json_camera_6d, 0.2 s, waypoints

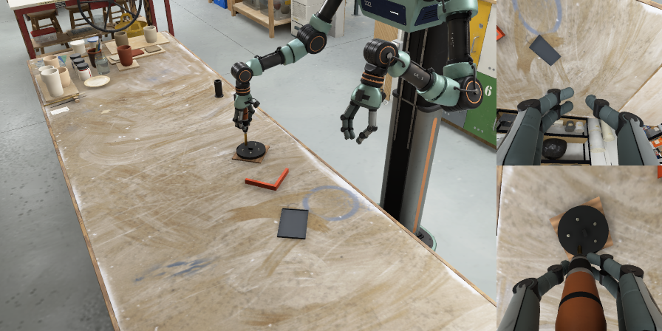R -14 -173 1982, 5 82 57, -62 47 -63, 22, tips 0 -21 146, 12 19 146, -12 18 146. L 301 -83 1325, -22 92 33, 61 39 -69, 17, tips 0 18 146, 12 -16 146, -12 -16 146. Base. Camera 1108, -6 -82 -57
{"right": {"position": [-0.014, -0.173, 1.982], "rotation": [0.784, 0.321, -0.532, -0.619, 0.475, -0.626], "gripper": 0.022, "thumb": [0.000, -0.021, 0.146], "index": [0.012, 0.019, 0.146], "middle": [-0.012, 0.018, 0.146]}, "left": {"position": [0.301, -0.083, 1.325], "rotation": [0.766, -0.050, 0.641, 0.606, 0.390, -0.693], "gripper": 0.017, "thumb": [0.000, 0.018, 0.146], "index": [0.012, -0.016, 0.146], "middle": [-0.012, -0.016, 0.146]}, "base": [0.000, 0.000, 0.000]}

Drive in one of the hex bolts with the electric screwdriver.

{"right": {"position": [-0.013, -0.170, 1.984], "rotation": [0.783, 0.320, -0.534, -0.620, 0.474, -0.625], "gripper": 0.007, "thumb": [0.000, 0.006, 0.134], "index": [0.012, -0.001, 0.138], "middle": [-0.012, -0.003, 0.137]}, "left": {"position": [0.301, -0.083, 1.325], "rotation": [0.766, -0.050, 0.641, 0.606, 0.389, -0.694], "gripper": 0.017, "thumb": [0.000, 0.018, 0.146], "index": [0.012, -0.015, 0.146], "middle": [-0.012, -0.016, 0.146]}, "base": [0.000, 0.000, 0.000]}
